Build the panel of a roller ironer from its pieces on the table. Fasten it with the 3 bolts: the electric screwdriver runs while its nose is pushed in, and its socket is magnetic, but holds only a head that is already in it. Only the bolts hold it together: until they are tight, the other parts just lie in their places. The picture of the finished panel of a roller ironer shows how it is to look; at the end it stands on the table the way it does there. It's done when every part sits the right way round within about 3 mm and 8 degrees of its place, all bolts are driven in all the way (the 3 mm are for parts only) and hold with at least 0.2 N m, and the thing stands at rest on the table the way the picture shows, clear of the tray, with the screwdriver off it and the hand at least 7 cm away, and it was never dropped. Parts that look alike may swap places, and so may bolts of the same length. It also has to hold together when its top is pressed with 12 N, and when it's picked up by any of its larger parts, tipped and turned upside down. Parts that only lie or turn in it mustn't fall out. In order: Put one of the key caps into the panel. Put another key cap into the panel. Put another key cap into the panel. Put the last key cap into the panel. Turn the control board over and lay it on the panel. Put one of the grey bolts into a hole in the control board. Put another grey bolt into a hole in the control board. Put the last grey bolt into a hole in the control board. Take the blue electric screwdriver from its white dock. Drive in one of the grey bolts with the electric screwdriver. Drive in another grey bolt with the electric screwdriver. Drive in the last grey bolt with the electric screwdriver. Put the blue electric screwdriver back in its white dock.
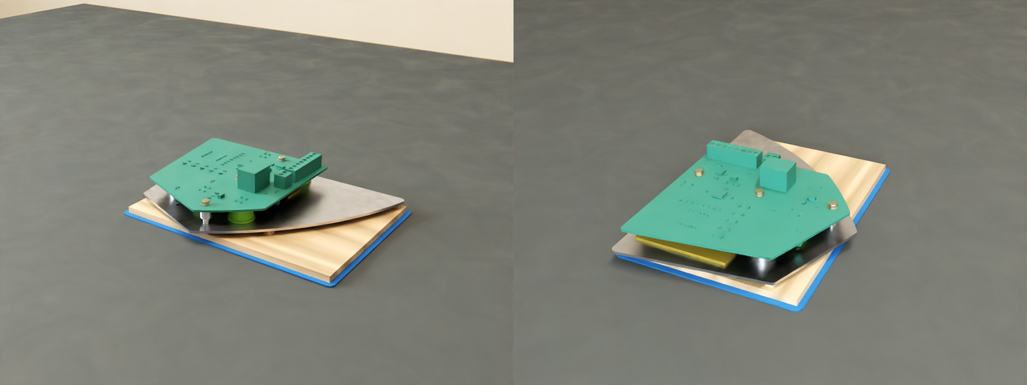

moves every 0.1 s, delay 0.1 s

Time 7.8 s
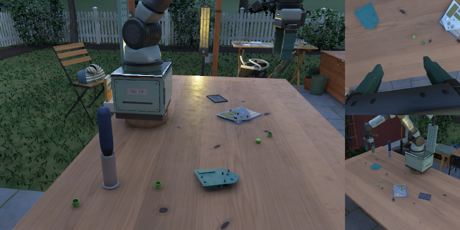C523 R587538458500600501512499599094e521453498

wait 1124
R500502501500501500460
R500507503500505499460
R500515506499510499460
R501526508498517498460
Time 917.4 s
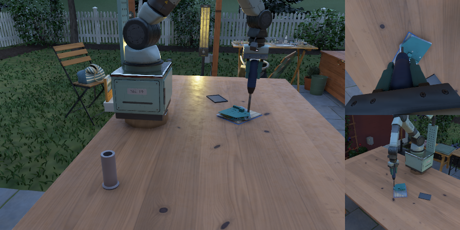C523 R589573532500600501402500521036e534458510

R485492456500523500500
R484493449500526500500
R484493447499527500500
R483493445499528500500
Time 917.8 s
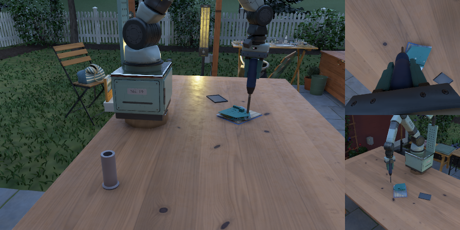C523 R584569516500600501412499548036e526454505

R482493449500527500500
R478493448500528500500
R475493450500527500500
R472494450500527501500
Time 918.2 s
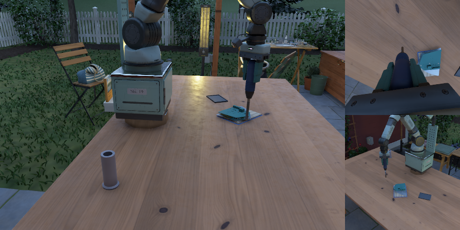C523 R577566493500600501438500579036e519450500

R471493450500528501500
R470493450500528500500
R470492453500527500500
R469492453499527500500
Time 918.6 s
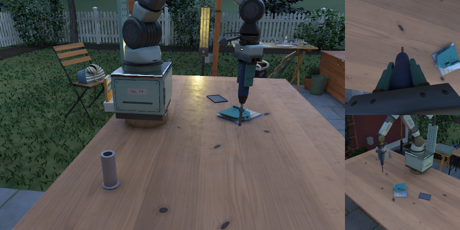C523 R565564473500600501473499596036e511448496

R469493456499527500500
R469493459500527500500
R465492461500528500500
R459491463500528500500
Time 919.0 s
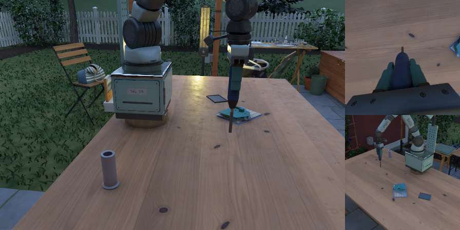C523 R553562454500600501512499599036e506447492

R454492466500527500500
R451493468500527501500
R450494469500527501500
R450493468500528500500
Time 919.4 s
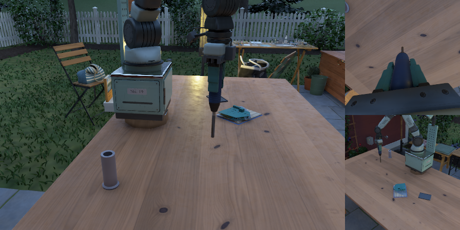C523 R535559440500600501550499587036e499446490

R452493471500527500500
R452493477500527500500
R451493484499527500500
R448492490499528500500e482496502
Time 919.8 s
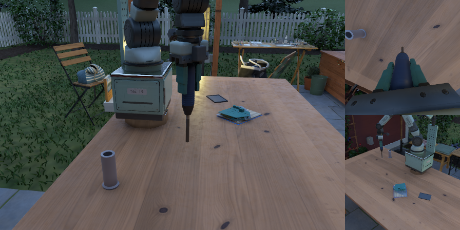C523 R514556428501600501579499561036e494446488

R446491493500528501500
R445491495500527501500
R444491495500528500500
R444494495500528500500
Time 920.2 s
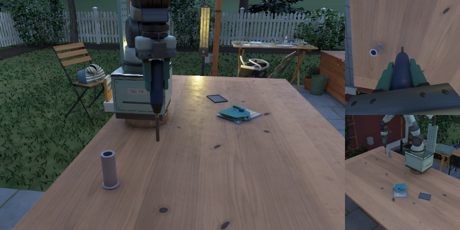C523 R492553424500600500597500525036e487444489

R446496492500527500500
R449498486500526500500
R457499481500523500500
R470505480500518501500
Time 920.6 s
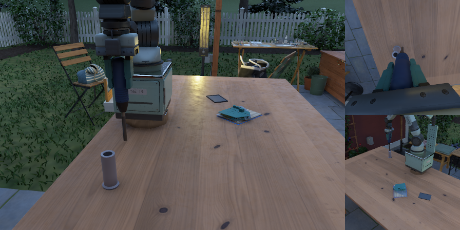C523 R470552420501600500599499486036e481445486

R482511485500512500500
R492518492500505500500
R497524497
R500532499
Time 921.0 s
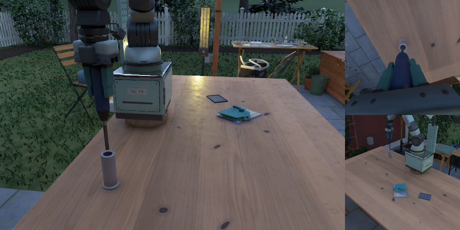C523 R461556414501600500595499467036e480449477

R501536499500500500500
R501536499
R501533499
R500526500
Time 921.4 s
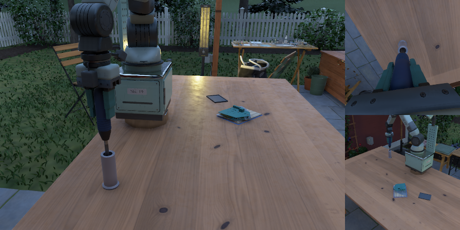C523 R461571413501600500594499467036e480455469

R500519500
R500514500
R501509500
R501505500
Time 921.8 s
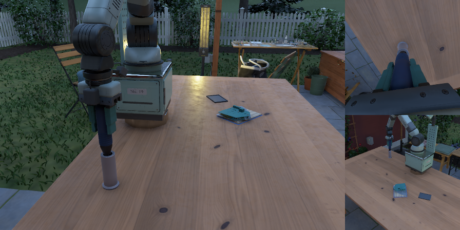C523 R461580413501600500594499467036e479460464

R500502500
hold
hold
hold
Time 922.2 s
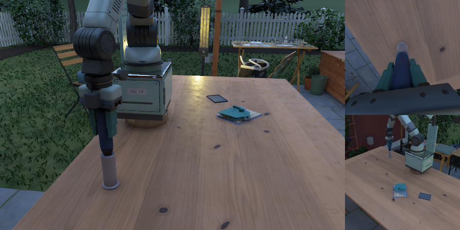C523 R461582413501600500594499467036e479461463

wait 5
R499501500500500501524
hold
hold
hold
hold
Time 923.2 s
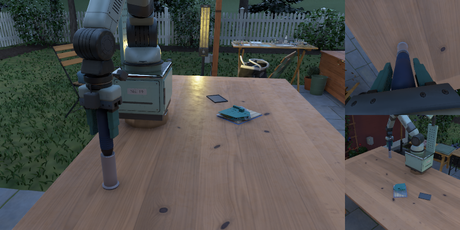C523 R461582413501600500594499467057e479461463

hold
hold
R500495500
R500488501
R500477501
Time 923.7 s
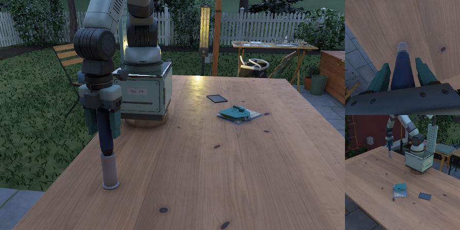C523 R461581413500600500594500467060e479460463

R499466500
R499459499
R500458498
R500464499
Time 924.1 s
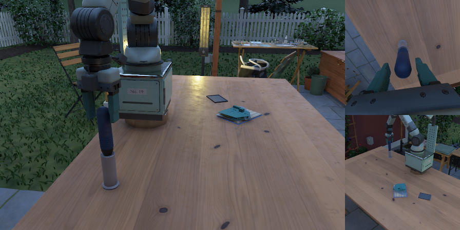C523 R461569413500600500595499467060e480454470

R501475500
R500487501
R500495500
hold
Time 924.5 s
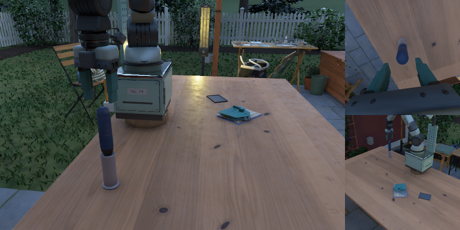C523 R461557413500600500595500467060e481450476

R500500500
hold
hold
hold
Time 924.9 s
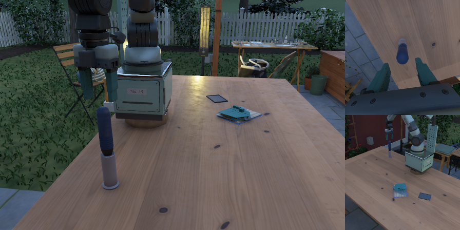C523 R461557413500600500595500467060e481450476

hold
hold
hold
hold
